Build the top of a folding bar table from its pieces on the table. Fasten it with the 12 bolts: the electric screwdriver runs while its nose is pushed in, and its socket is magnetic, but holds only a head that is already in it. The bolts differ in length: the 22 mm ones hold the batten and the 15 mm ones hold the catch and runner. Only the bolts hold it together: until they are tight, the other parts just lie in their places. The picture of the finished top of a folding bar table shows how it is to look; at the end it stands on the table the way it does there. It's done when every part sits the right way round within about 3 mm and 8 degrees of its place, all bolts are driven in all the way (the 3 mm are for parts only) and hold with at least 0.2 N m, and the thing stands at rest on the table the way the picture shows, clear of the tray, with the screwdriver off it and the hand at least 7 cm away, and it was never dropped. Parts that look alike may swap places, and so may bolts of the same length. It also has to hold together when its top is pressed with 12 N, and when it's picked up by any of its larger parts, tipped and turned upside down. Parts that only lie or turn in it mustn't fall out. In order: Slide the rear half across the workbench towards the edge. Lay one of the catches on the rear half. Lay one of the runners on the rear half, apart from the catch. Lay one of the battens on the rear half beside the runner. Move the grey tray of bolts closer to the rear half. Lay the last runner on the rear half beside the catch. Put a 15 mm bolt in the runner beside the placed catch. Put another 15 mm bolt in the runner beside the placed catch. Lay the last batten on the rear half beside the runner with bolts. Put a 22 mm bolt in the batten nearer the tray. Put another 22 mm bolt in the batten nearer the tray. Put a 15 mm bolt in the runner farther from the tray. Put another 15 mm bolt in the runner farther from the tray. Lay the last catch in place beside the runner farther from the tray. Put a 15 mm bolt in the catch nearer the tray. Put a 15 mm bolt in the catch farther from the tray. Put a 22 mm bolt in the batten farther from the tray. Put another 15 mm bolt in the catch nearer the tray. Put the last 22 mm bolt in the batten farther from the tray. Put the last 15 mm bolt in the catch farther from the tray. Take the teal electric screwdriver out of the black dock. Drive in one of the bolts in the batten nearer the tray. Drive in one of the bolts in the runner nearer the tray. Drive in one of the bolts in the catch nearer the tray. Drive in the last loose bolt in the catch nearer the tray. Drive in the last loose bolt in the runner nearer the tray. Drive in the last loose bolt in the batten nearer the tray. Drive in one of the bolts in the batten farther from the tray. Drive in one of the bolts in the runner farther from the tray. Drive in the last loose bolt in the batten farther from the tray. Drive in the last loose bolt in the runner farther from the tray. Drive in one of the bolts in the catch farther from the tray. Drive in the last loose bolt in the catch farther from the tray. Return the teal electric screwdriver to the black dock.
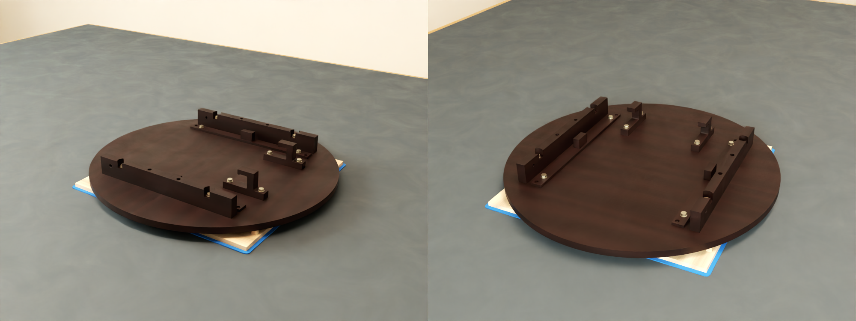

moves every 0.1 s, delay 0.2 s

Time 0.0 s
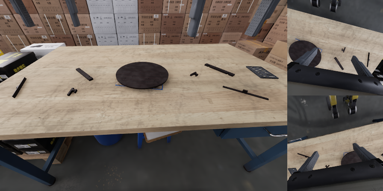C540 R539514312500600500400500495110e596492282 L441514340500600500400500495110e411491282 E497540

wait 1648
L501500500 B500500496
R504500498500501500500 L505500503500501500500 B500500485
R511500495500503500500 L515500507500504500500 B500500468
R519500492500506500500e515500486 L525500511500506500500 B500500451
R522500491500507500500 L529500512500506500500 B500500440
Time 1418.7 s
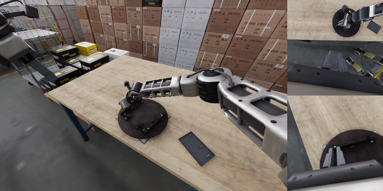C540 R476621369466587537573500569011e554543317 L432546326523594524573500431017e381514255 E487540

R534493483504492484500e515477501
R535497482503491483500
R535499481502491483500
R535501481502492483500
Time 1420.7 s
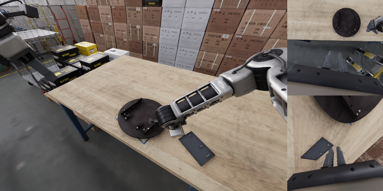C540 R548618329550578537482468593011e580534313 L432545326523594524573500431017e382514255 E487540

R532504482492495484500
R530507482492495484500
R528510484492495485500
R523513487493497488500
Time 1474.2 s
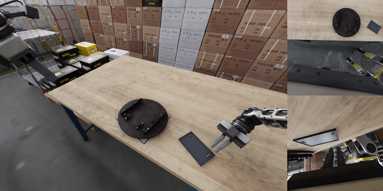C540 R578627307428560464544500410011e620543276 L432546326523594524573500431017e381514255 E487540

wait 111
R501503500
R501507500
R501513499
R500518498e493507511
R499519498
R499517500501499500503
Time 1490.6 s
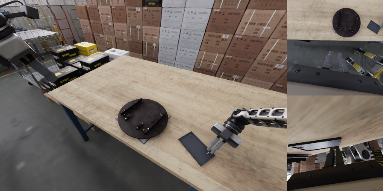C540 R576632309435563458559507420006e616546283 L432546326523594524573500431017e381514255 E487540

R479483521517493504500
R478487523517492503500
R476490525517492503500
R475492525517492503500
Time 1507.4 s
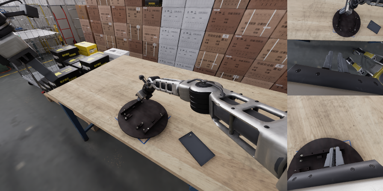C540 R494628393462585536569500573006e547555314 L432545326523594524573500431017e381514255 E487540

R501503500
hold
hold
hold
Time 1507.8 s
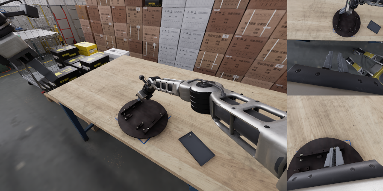C540 R494628393462585536569500573006e547555314 L432545326523594524573500431017e382514255 E487540

hold
hold
hold
hold
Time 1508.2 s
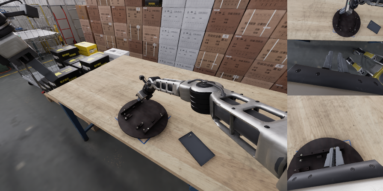C540 R494628393462585536569500573006e547555314 L432545326523594524573500431017e382514255 E487540

hold
hold
hold
R500501499
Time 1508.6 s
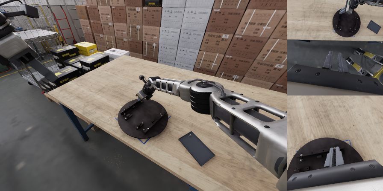C540 R494628393462585536569500573006e547555314 L432545326523594524573500431017e382514255 E487540

R500499499
R500498499
hold
R499500501
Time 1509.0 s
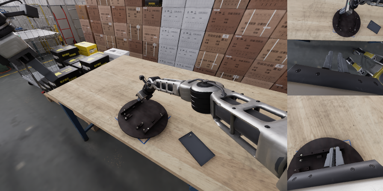C540 R494628393462585536569500573006e548555314 L432545326523594524573500431017e382514255 E487540

R499502501
R499503500
R499503500
hold
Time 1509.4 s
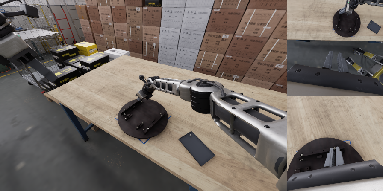C540 R494628393462585536569500573006e547555314 L432545326523594524573500431017e382514255 E487540

hold
hold
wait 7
R500501499
R500499499
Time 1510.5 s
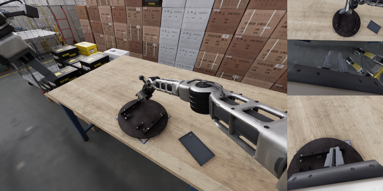C540 R494628393462585536569500573006e547555314 L432545326523594524573500431017e381514255 E487540

R500498499
hold
R500500501
R501502501
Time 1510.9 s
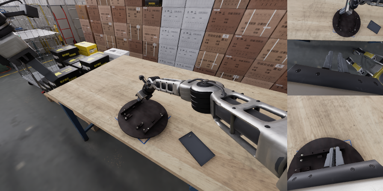C540 R494628393462585536569500573006e548555315 L432545326523594524573500431017e382514255 E487540

R500503500
R500502500
hold
hold
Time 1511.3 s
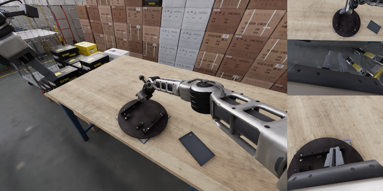C540 R494628393462585536569500573006e547555314 L432545326523594524573500431017e381514255 E487540

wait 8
R500500500
R500499500
R500498500
R500497500
hold
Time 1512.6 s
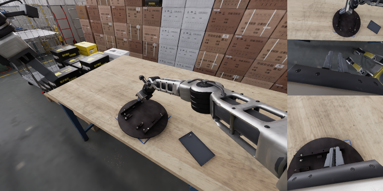C540 R494628393462585536569500573006e548555314 L432545326523594524573500431017e382514255 E487540

hold
hold
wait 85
R500501501
hold
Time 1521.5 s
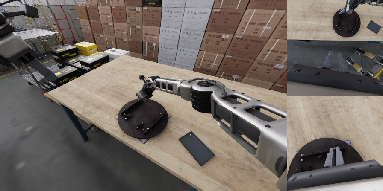C540 R494627393462585536569500573006e548555315 L432545326523594524573500431017e382514255 E487540

R499502500
R499502500
R500503500
hold
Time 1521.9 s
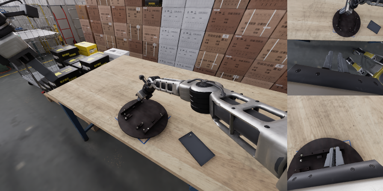C540 R494628393462585536569500573006e547555314 L432545326523594524573500431017e382514255 E487540

R500502500
hold
R500503500500500500500
hold
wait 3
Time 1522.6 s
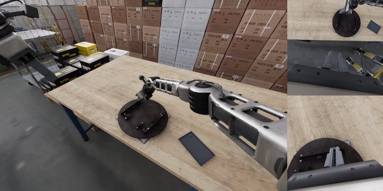C540 R494628394462585536569500573006e546556314 L432545326523594524573500431017e381514255 E487540

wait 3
R500502500
R500500500
R500498500
R500497500
R499498500
R499501500
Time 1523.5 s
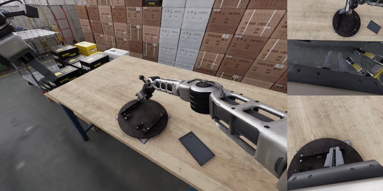C540 R494628393462585536569500573006e547555314 L432545326523594524573500431017e382514255 E487540

R499503500
R500503500
R500502500
hold
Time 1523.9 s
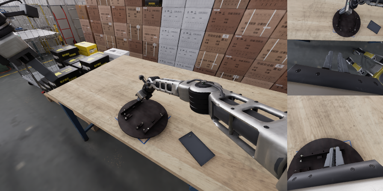C540 R494628394462585536569500573006e546555314 L432545326523594524573500431017e382514255 E487540

hold
hold
hold
hold
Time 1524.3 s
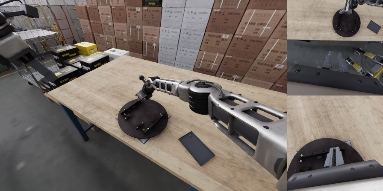C540 R493628394462585536569500573006e546556314 L432545326523594524573500431017e381514255 E487540

hold
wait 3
R500501499
R500499499
R500498499
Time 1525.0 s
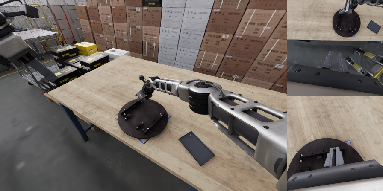C540 R493628394462585536569500573006e546555314 L432545326523594524573500431017e382514255 E487540

hold
R501500500
hold
R500502500
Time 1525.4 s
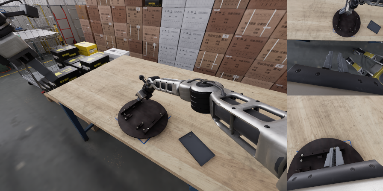C540 R494628393462585536569500573006e547555314 L432545326523594524573500431017e382514255 E487540

R500503500
R500503500
hold
hold
